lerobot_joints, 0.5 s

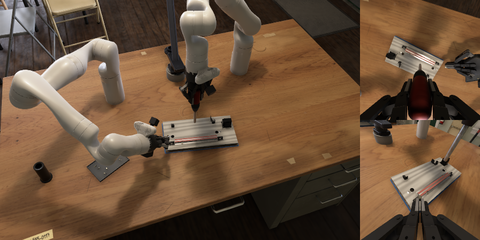R joints -40 72 -64 92 14 65 117, 443 -190 99, -39 67 -63, 76 62 18, 2. L joints 80 41 64 73 -35 87 -35, 415 -53 273, 1 2 -100, 26 -97 -1, 32. Camera 1155 -357 1109, -60 20 -77, 31 95 0
{"right_j1.pos": -40.3, "right_j2.pos": 71.8, "right_j3.pos": -64.0, "right_j4.pos": 92.1, "right_j5.pos": 14.3, "right_j6.pos": 65.1, "right_j7.pos": 116.8, "right_grip.pos": 2, "left_j1.pos": 79.7, "left_j2.pos": 40.7, "left_j3.pos": 64.2, "left_j4.pos": 73.0, "left_j5.pos": -35.3, "left_j6.pos": 86.7, "left_j7.pos": -35.3, "left_grip.pos": 38}

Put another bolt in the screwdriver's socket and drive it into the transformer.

{"right_j1.pos": -34.2, "right_j2.pos": 83.8, "right_j3.pos": -64.3, "right_j4.pos": 87.9, "right_j5.pos": 4.4, "right_j6.pos": 63.3, "right_j7.pos": 111.9, "right_grip.pos": 0, "left_j1.pos": 79.6, "left_j2.pos": 40.7, "left_j3.pos": 64.2, "left_j4.pos": 72.9, "left_j5.pos": -35.2, "left_j6.pos": 86.8, "left_j7.pos": -35.3, "left_grip.pos": 0}
